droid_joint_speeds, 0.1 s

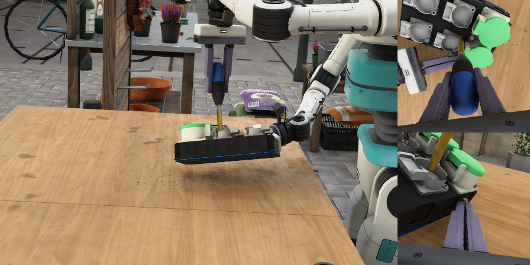R joints 24 21 -84 92 -59 -46 -83, 471 62 814, 86 47 -22, 48 -88 1, 3. L joints 85 19 -80 87 84 -101 2, 483 68 996, -1 4 -100, 90 43 1, 36. Torso joints 409. Base. Camera 337 1789 1363, 10 -96 -27, -99 -12 6

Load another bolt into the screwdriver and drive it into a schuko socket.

[0.00, 0.00, 0.00, 0.00, 0.00, 0.00, 0.00, 1.00, 0.00, 0.00, 0.00, 0.00, 0.00, 0.00, 0.00, 1.00, 0.000, 0.000, 0.000, 0.00]
